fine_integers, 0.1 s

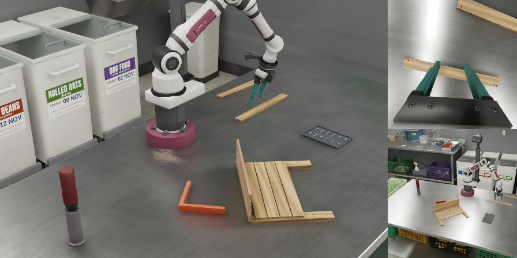R 77 389 41, -31 0 -95, -12 99 4, 60. Camera 1293 -1259 952, -61 65 -45, 74 67 -3
7736,38893,4130,1781,-28204,-253,6039

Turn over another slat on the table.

8158,37428,4391,4138,-28408,-326,6039
